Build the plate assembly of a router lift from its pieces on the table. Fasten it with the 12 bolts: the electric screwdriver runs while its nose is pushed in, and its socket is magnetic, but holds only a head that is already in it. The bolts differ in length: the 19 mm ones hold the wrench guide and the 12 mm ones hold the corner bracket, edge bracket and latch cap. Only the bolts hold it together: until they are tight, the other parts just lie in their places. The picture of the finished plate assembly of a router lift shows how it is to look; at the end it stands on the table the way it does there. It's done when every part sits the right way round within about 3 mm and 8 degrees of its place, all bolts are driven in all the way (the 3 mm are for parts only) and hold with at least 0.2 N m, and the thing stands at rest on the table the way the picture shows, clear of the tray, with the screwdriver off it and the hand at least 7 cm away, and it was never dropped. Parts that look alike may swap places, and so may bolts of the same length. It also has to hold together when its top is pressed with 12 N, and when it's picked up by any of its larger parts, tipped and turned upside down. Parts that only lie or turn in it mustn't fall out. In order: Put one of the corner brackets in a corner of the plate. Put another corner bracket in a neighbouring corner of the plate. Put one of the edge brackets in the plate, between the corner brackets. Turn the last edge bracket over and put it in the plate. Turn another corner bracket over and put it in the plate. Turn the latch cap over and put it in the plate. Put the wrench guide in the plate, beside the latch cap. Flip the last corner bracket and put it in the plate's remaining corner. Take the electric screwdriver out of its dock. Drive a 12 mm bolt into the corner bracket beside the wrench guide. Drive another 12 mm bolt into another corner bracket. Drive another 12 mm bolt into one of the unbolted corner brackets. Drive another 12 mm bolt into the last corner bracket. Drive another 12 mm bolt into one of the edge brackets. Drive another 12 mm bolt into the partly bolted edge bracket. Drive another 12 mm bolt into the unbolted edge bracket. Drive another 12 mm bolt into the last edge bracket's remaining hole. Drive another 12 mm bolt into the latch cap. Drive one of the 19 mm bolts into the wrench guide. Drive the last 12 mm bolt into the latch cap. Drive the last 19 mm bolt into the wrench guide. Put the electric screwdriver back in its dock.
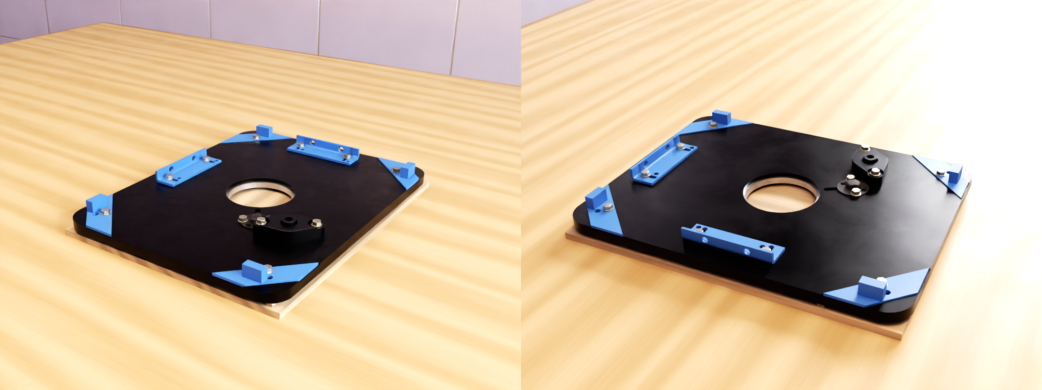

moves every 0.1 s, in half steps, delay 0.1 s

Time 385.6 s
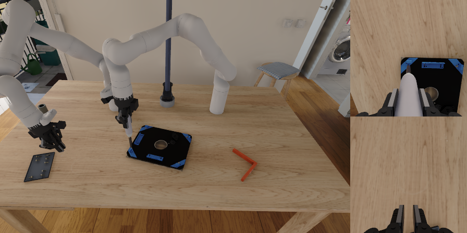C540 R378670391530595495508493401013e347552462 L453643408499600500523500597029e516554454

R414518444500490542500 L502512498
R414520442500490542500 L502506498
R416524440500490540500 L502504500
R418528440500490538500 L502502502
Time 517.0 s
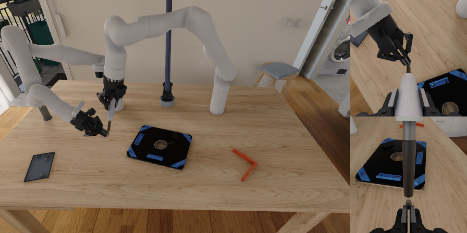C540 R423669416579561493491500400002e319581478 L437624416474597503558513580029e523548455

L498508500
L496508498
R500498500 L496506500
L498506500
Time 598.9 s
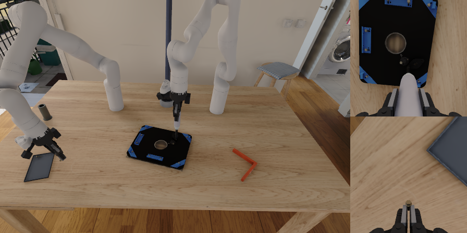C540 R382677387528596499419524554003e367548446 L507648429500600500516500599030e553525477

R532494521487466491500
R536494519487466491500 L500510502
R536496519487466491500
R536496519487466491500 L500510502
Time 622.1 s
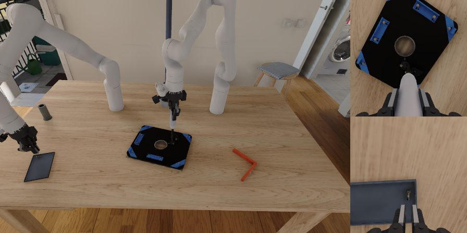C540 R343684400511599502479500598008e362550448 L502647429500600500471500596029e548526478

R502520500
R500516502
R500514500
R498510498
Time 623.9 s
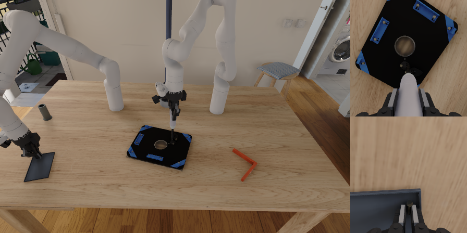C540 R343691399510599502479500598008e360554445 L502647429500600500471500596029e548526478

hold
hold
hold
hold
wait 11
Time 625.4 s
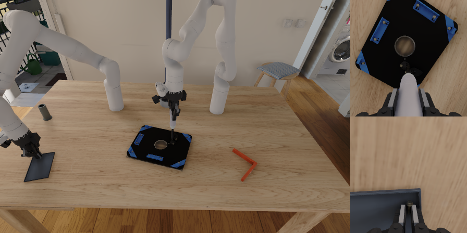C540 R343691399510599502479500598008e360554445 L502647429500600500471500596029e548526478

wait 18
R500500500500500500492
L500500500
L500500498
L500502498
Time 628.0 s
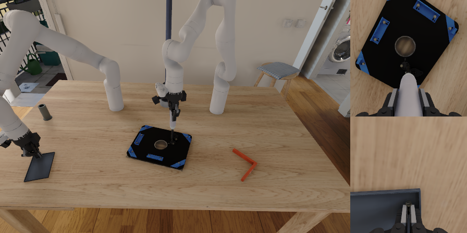C540 R343691399510599502479500598003e360554445 L502648428500600500471500596029e548526478

hold
L500504500
hold
L500502500
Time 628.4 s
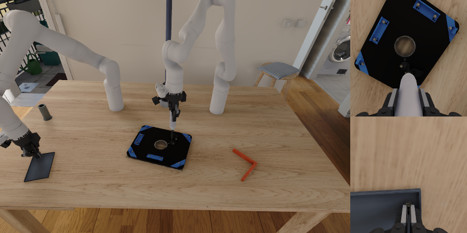C540 R343691399510599502479500598003e360554445 L502649429500600500471500596029e547526478

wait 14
R500498500
R498484500 L500502500
R498466500 L502504500
R508444501498492498500 L500506500
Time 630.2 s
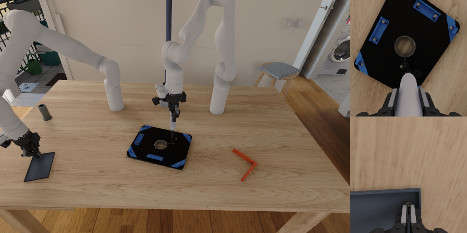C540 R343691399510599502479500598003e360554445 L502649428500600500471500596029e547527477

R522436504497482494500 L500506500
R533450505495474492500 L498508500
R539476506495468490500 L500510502
R543496510495464488500 L500510502
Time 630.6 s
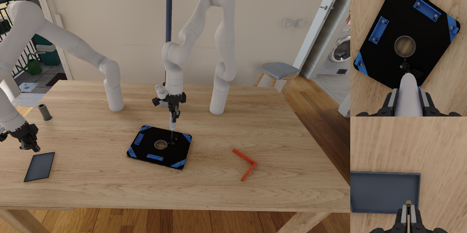C540 R346679399512599501468503595003e363547451 L502650428500600500471500596029e547527477

R543496506493464489500
R545496508491464489500 L500508502
R545498508491464489500
R543496508491464491500e482498522 L500510502
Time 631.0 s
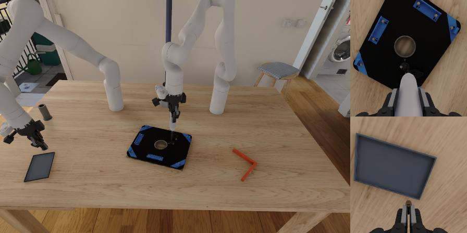C540 R355678401520598500445511583003e361546455 L502650429500600500471500596029e547527477

R541496510491466491500
R541494508489466489500 L500510504
R541492506489466489500
R539492506489466489500
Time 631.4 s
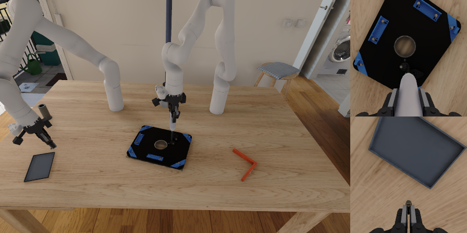C540 R364677403526597499427520565003e357546459 L502650429500600500471500596029e547527477

R541494510489464489500 L500510502
R541496510487466491500
R545498510487466491500 L500512502
R541498510485466489500
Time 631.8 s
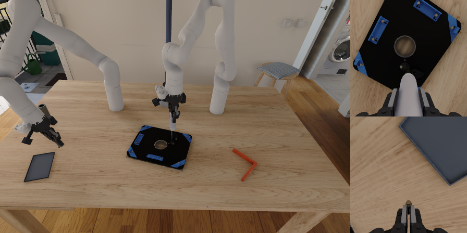C540 R373675404533594499415530542003e354546463 L502651429500600500471500596029e547527477

R541496508485466489500
R541494508485468489500 L500510500
R545492508485468491500 L500512500
R545496510485468491500
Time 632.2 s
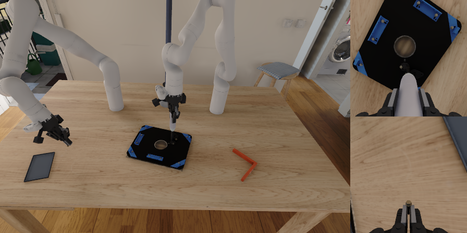C540 R382674406539592498410539517003e351547466 L502651429500600500471500596029e546527477

R547498510483466490500
R545500508483468490500
R541496506481468490500 L502510502
R543494506481468492500
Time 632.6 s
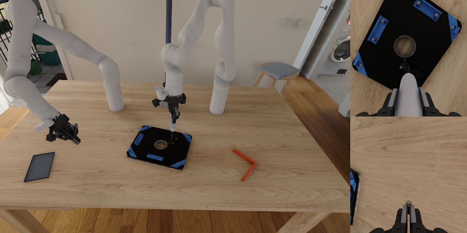C540 R392674408546589497411545490003e347549468 L502651428500600500471500596029e546527476

R543496508481470492500e471522511
R545496508481470490500 L500510500
R539496508479470490500 L500512500
R541496508479468492500
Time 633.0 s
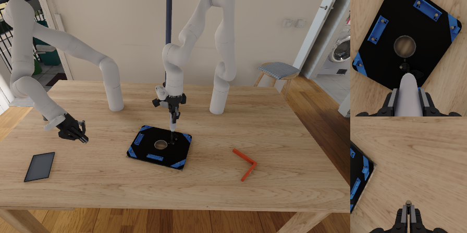C540 R401673409552585496420547464003e341553470 L502651428500600500471500596029e546527476

R543494508479470492500
R545492508479470492500 L500512502
R541492508477472492500
R541494510477472490500
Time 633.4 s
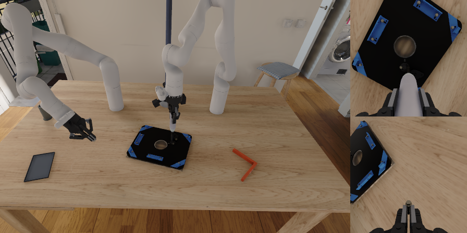C540 R410672411557582495433544440003e336558471 L502652428500600501471499596029e546527476

R539494510477472490500 L500512502
R541496508477470492500 L502512502
R541496506475472492500
R543496508475472492500
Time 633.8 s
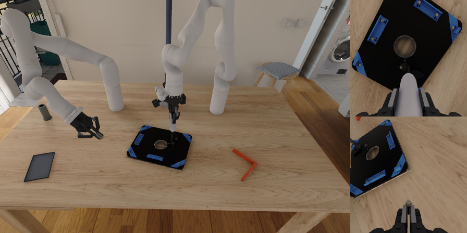C540 R418670413563577495450535421003e331564472 L502652428500600500471500596029e546527476

R543494508475474492500
R543494508473474493500
R545494508473474493500 L502510502
R543494506475476492500 L502502500
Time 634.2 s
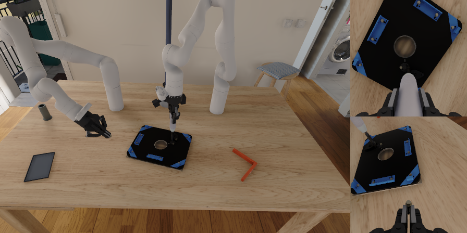C540 R428669414568573494469521407003e327571470 L502652428500600500471500596029e546527476

R539496508475476492500 L502490500
R531498507479480494500 L500478500
R525498508483484496500 L500466502
R517498504490490497500 L498450500
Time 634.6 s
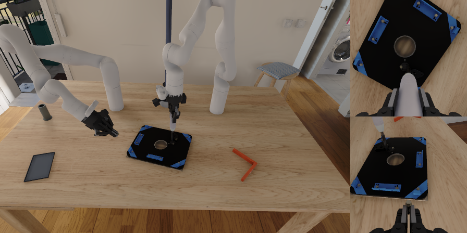C540 R436668416573568494486505401003e324578468 L503650429499600500471500596029e547527477

R509498505496494496500 L498450502
R502498504498498498500 L498460502
R500500500 L500472502
hold
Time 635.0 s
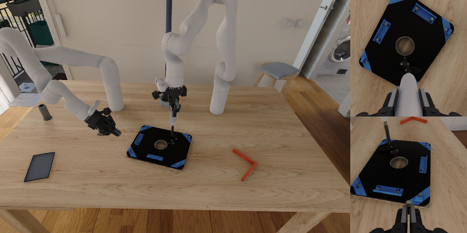C540 R438668417575566494491500400003e323581467 L502641429500600500471500596029e550525480

hold
hold
hold
L500498500
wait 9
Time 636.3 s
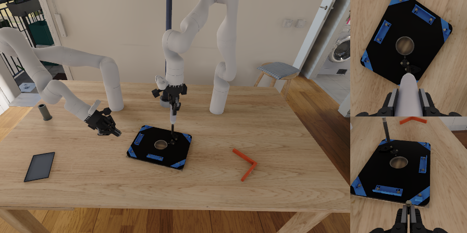C540 R438668417574566494491500400003e323580467 L502639429500600500471500596029e551525481

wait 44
L494496497498502502500
L479490492499504506500
L458480484499508514500
L437474474500512522500
L421466467499516528500
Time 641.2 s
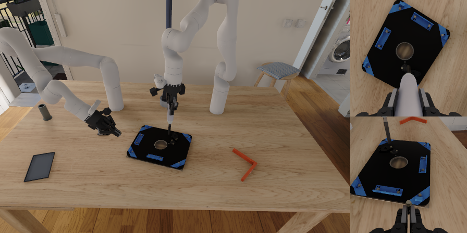C540 R438668417574566494491500400003e323580467 L498637427495600499474499597029e551525480

L412458462499520532500
L408456463499520534500
L408462467499518534500
L409466473499518532500
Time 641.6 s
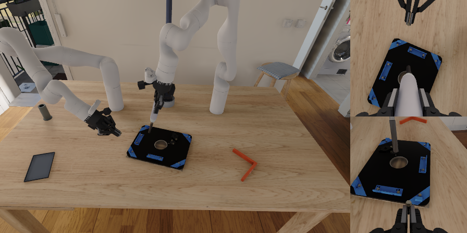C540 R438668417574567494491500400003e323580467 L481629420474597501488496599029e551526474

L419474476499516528500e491514469
L436490480498512522500
L459508488499506514500
L477514494
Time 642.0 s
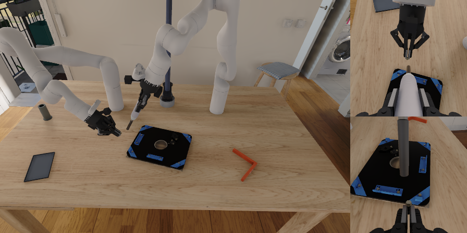C540 R438668417574567494491500400003e323580467 L464624415456590504501495600029e549529467

L490514501
L496506502
L498504502
L498502500
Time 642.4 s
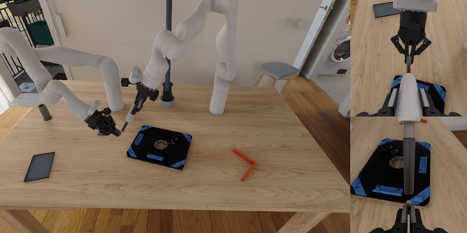C540 R438668417574566494491500400003e323580467 L461627415454589505501495600029e548531465

hold
hold
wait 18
L500500500
L498502500
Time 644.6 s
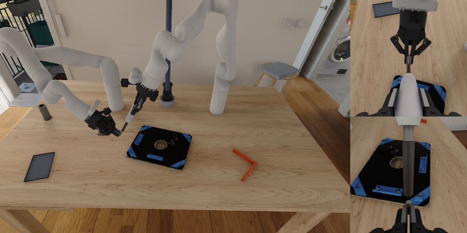C540 R438668417574566494491500400003e323580467 L460628415454589505501495600029e548531465

L496506500
L494508501
L494508503
R500498500 L496504502
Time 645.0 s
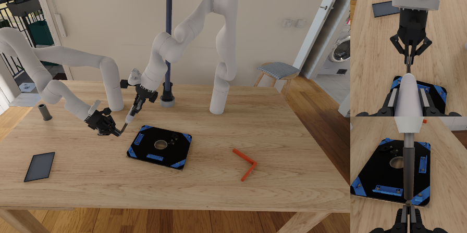C540 R438668417574566494491500400003e323580467 L460629415454589505501495600029e547531464

L498502502
L500502500
L500502500
L498502500
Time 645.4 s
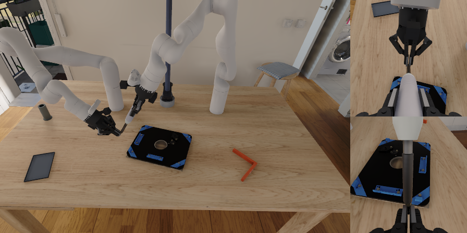C540 R438668417574567494491500400003e323580467 L459630415454589505501495600029e547531464

hold
L498502500
L498504500
R500500500498498500500 L496506498
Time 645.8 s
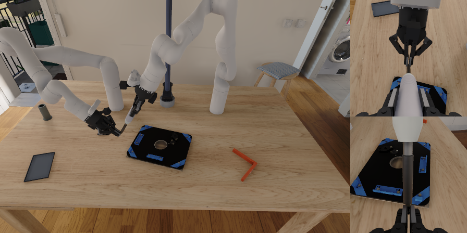C540 R438668417574567494491500400003e323580467 L459630415454589505501495600029e546532464

hold
hold
hold
hold
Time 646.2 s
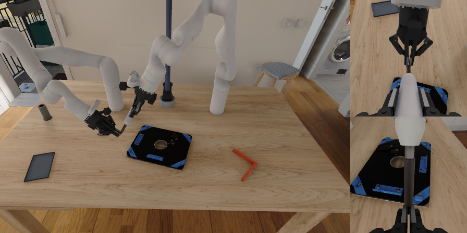C540 R438668417574567494492499400003e323580467 L458631415454589505501495600029e546532463

hold
hold
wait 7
R500498500500500500514
R500500500500500500507
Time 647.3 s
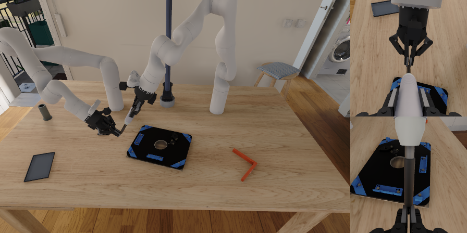C540 R438668417574567494492499400003e323580467 L458631415454589505501495600029e546532464

hold
hold
hold
R494494501 L504490500
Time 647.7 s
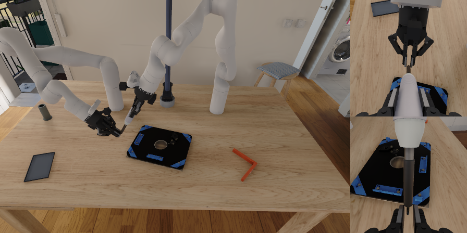C540 R438668417574567494492499400013e323580467 L458631415454589505501495600029e546532463

R484482500 L512476501
R466468499500500504500 L531472509498500496500
R450458501501500510500 L555480527497500486500
R448460499502500520500 L575498545498500478500
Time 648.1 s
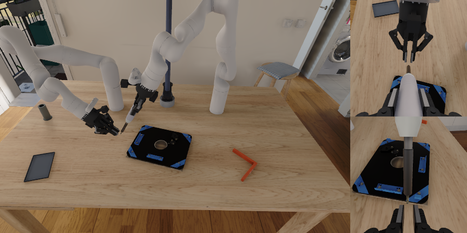C540 R434664417574567494492499400013e322578471 L461628415455589504501496600029e548530466

R457472496503500528500 L587506552497500474500
R467480495503500534500 L593512551497500472500
R472482497503500536500 L590514556499500470500
R470482497504500538500 L588510554497500470500
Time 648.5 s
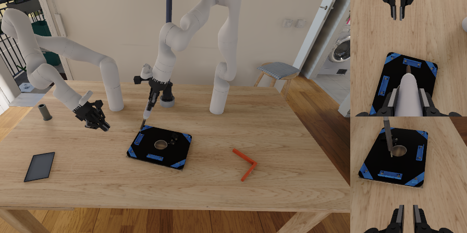C540 R425658416560580495492499400013e331561477 L478629425471596502501498600029e553525476

R470484499503500536500 L591508547497500470500
R472484497503500536500 L589514544497502472500
R469484493503500536500 L582526542499502474500
R471480493504500538500 L558536535498500480500
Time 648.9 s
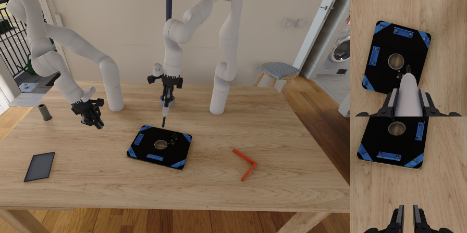C540 R418655416538593496492500400013e348544477 L497632436491600500500500600029e558522485

R469480493504500538500 L528540519
R473480495503500534500 L509536507
R476484496503500530500 L502526504502500498500
R482488498502500524500 L500512502
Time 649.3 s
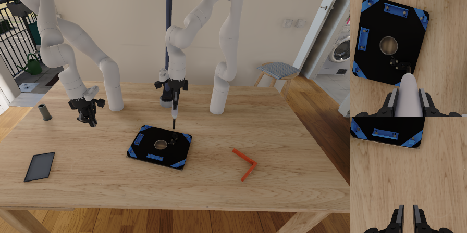C540 R412651414513599499492500400013e365534475 L505640440500600500500500600029e557522486

R486492497502500516500 L500508500
R492496499501500510500 L500506500
L500504500
L500502500
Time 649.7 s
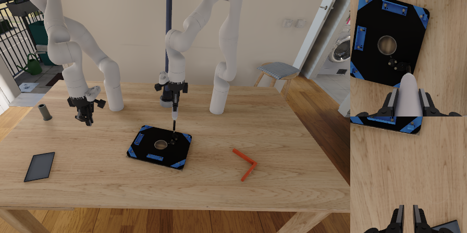C540 R409649414500600500491500400013e372531473 L505642440500600500500500600029e556523485

hold
hold
hold
hold
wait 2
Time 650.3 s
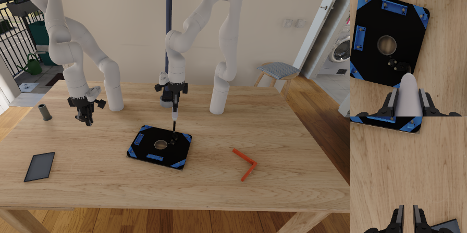C540 R409649414500600500492500400013e372531473 L505643440500600500500500600029e556523485

hold
hold
hold
hold
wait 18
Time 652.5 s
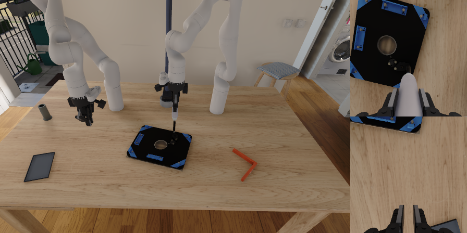C540 R409649414500600500492500400013e372531473 L505643440500600500500500600029e556523485

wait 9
L500500500
L500502500
L500504500
hold
L500500498
L500500498
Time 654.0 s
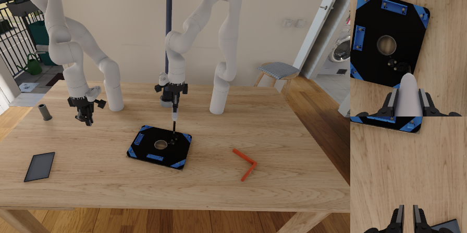C540 R409649414500600500492500400013e372531473 L505644440500600500500500600029e556523484

L500502498
L500504500
hold
L502502502
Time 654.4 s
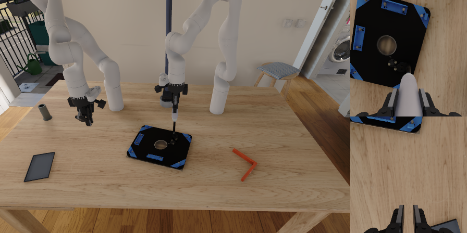C540 R409649414500600500492500400013e372531473 L505644440500600500500500600029e555523484

hold
hold
L500498500
hold
